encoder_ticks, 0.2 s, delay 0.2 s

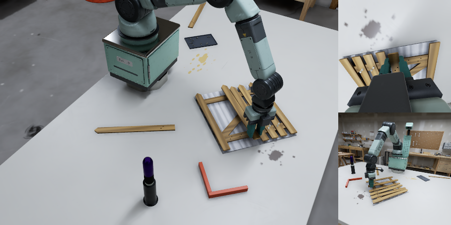R joints 1 61 -8 86 11 33 27, 545 -95 49, 1 -2 -100, -67 -75 0, 26. Camera 681 -920 958, -36 59 -72, 85 52 0
2062,2747,1956,3024,2179,2423,2356,26

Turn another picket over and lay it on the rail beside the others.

2067,2773,1962,3007,2181,2418,2353,24
